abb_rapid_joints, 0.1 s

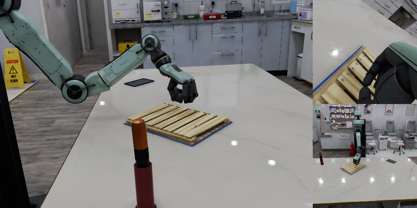R joints -20 27 96 -27 -93 29, 696 140 57, 1 -9 -100, 94 -33 4, 0, tips 22 45 129, 24 68 130, 8 52 90, -13 48 79. Torso joints 521. Base. Camera 870 -999 445, -23 92 -32, 97 22 -5
MoveAbsJ [-20.4,26.7,96.1,-26.9,-92.5,29.4], vmax, fine, tool0;
g_MoveTo 0.0;
Set_thumb [22.3,45.0,128.6];
Set_index [24.5,68.4,130.3];
Set_middle [8.1,52.1,89.5];
Set_ring [-13.3,48.5,79.3];
Set_torso [521.1];
Set_base [0.0,0.0,0.0];

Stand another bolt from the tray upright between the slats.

MoveAbsJ [-24.5,25.6,98.2,-25.7,-93.0,29.6], vmax, fine, tool0;
Set_thumb [22.4,44.9,128.7];
Set_index [24.1,68.2,130.2];
Set_middle [8.1,52.8,89.0];
Set_ring [-13.3,48.4,78.8];
